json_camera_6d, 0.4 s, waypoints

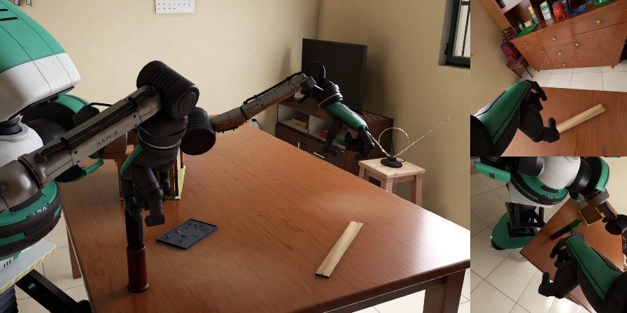R -133 103 717, 10 99 13, -53 -6 85, 20, tips 16 22 106, 17 72 107, 6 43 74, -10 41 66, -21 39 60. L 263 7 1145, -9 99 13, -88 -14 45, 26, tips 16 -19 107, 16 -75 108, 6 -43 74, -10 -40 66, -22 -39 60. Base. Camera 582, 0 -95 -30
{"right": {"position": [-0.133, 0.103, 0.717], "rotation": [-0.842, 0.157, -0.516, -0.529, -0.057, 0.847], "gripper": 0.020, "thumb": [0.016, 0.022, 0.106], "index": [0.017, 0.072, 0.107], "middle": [0.006, 0.043, 0.074], "ring": [-0.010, 0.041, 0.066], "little": [-0.021, 0.039, 0.060]}, "left": {"position": [0.263, 0.007, 1.145], "rotation": [-0.462, 0.077, -0.884, -0.882, -0.142, 0.449], "gripper": 0.026, "thumb": [0.016, -0.019, 0.107], "index": [0.016, -0.075, 0.108], "middle": [0.006, -0.043, 0.074], "ring": [-0.010, -0.040, 0.066], "little": [-0.022, -0.039, 0.060]}, "base": [0.000, 0.000, 0.000]}

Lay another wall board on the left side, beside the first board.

{"right": {"position": [-0.133, 0.103, 0.717], "rotation": [-0.842, 0.156, -0.516, -0.530, -0.058, 0.846], "gripper": 0.021, "thumb": [0.016, 0.023, 0.106], "index": [0.017, 0.072, 0.107], "middle": [0.006, 0.043, 0.073], "ring": [-0.010, 0.041, 0.065], "little": [-0.021, 0.039, 0.059]}, "left": {"position": [0.266, 0.159, 1.189], "rotation": [-0.462, 0.077, -0.884, -0.882, -0.142, 0.449], "gripper": 0.025, "thumb": [0.016, -0.018, 0.107], "index": [0.016, -0.075, 0.108], "middle": [0.006, -0.044, 0.074], "ring": [-0.010, -0.040, 0.066], "little": [-0.021, -0.039, 0.059]}, "base": [0.000, 0.000, 0.000]}
